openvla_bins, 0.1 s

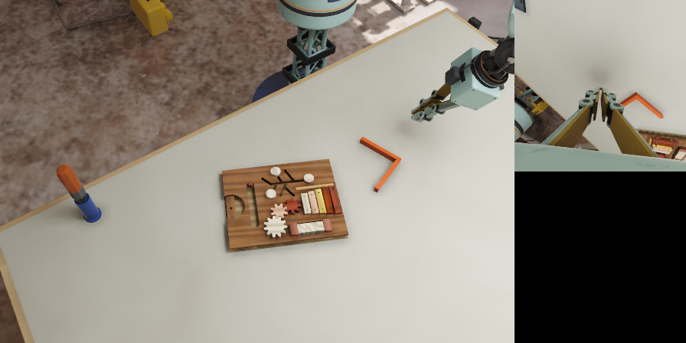R 465 -165 1296, -33 30 89, -16 91 -37, 6. Base. Camera 1103, -1 -55 -83

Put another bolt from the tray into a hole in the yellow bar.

113 137 122 127 135 122 0 128 128 128
